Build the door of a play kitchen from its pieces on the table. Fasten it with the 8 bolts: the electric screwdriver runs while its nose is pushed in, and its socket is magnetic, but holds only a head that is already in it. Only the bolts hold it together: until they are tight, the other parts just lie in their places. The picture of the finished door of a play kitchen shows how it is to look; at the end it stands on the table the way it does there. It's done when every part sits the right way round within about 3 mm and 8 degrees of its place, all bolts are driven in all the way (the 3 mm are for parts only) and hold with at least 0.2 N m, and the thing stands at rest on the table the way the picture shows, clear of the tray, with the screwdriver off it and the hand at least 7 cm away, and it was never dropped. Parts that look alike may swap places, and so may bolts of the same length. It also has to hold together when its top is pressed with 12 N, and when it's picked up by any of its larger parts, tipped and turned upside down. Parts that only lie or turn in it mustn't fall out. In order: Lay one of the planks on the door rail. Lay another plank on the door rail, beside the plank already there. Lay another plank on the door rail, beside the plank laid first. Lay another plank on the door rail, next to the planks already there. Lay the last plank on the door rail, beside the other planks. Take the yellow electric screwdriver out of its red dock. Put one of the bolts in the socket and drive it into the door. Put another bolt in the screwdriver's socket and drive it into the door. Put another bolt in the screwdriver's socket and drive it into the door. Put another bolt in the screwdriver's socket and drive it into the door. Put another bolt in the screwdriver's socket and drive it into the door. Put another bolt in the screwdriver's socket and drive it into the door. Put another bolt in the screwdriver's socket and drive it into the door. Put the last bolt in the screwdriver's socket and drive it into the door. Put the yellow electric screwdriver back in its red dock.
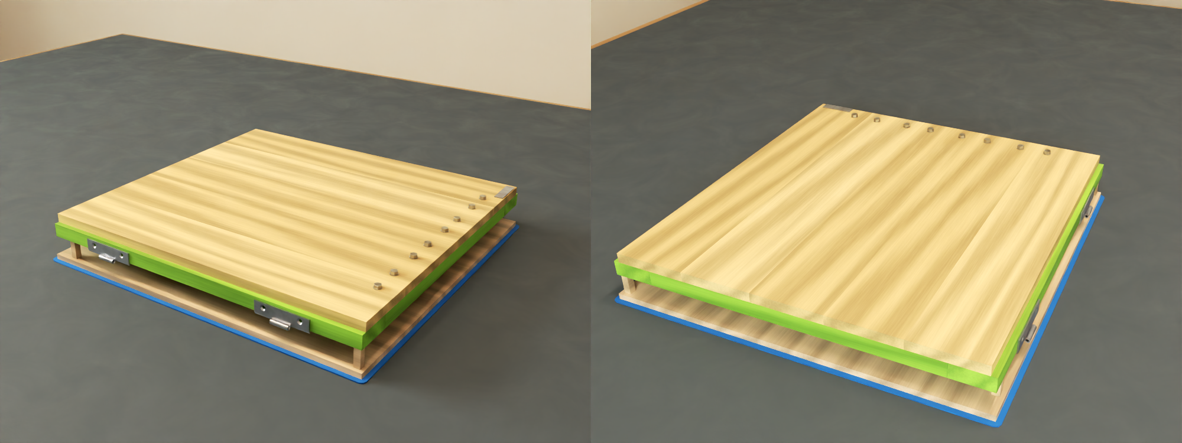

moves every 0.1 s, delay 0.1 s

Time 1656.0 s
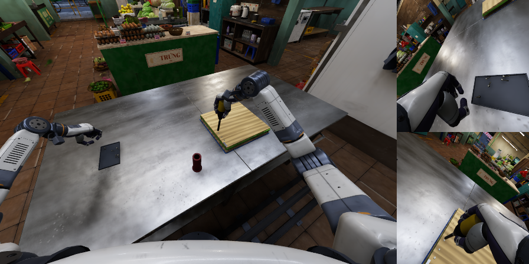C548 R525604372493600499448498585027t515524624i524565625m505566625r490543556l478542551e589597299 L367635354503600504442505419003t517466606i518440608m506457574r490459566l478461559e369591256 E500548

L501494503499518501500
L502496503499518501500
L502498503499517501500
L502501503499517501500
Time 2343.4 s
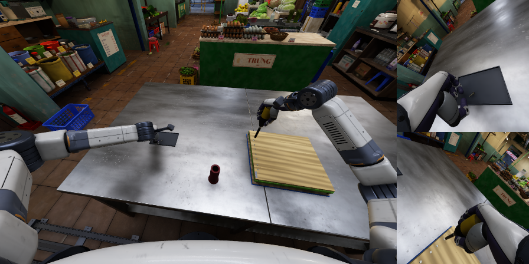C548 R572604359493600500474499597027t515524624i523565625m505567625r490543556l478542551e621591273 L442645363499600503530504405003t517466607i518440608m507457574r490459566l478461559e383571293 E500548

hold
hold
hold
hold
hold
hold
hold
hold
hold
hold
hold
hold
hold
hold
hold
hold
hold
hold
hold
hold
hold
hold
hold
hold
hold
hold
hold
hold
hold
hold
hold
Rm500486494
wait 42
L500501500
L502504503500498500500
L505507505500497500500
L505508505500497500500
L503508503500497500500
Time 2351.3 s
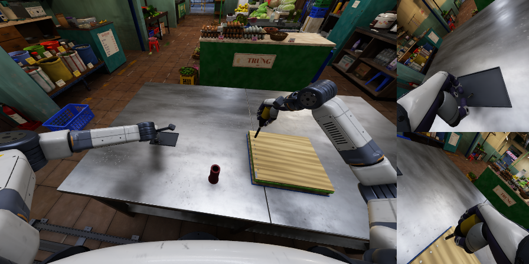C548 R572604359493600500474499597027t515524624i523565625m505567625r490543556l478542551e621591273 L443647364499600503532503405003t517466607i518440608m507457574r490459566l478461559e386572295 E500548

L502507501
L500505500
L499503500
hold
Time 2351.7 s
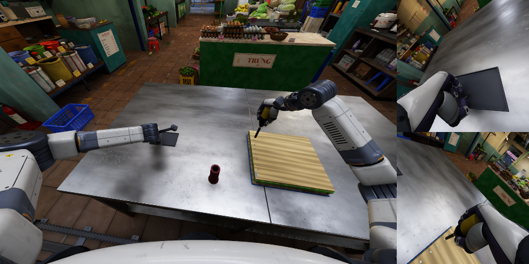C548 R572604360493600500474499597027t515524624i523565625m505567625r490543556l478542551e621591273 L444649365499600503534503406003t517466607i518440608m507457574r490459566l478461559e387574296 E500548

hold
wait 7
L501501500
L501502500
L501503500
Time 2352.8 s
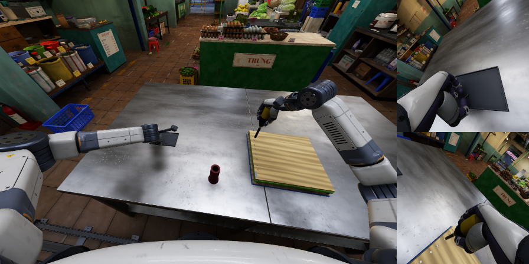C548 R572604359493600500474499597027t515524624i523565625m505567625r490543556l478542551e621591273 L444650365499600503534504406003t517466607i518440608m507457574r490459566l478461559e387574296 E500548

L501503500
L501503500
L501503500
L500500500
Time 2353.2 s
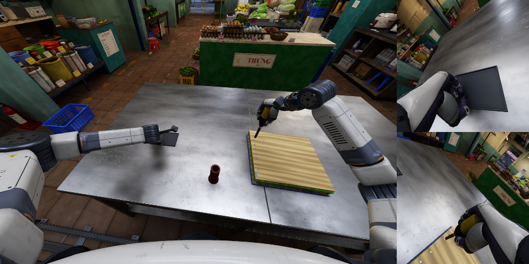C548 R572604360493600500474498597027t515524624i523565625m505567625r490543556l478542551e621591273 L444651365499600503534504406003t517466606i518440608m507457574r490459566l478461559e388575296 E500548

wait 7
Lt501501500
hold
hold
L500501501
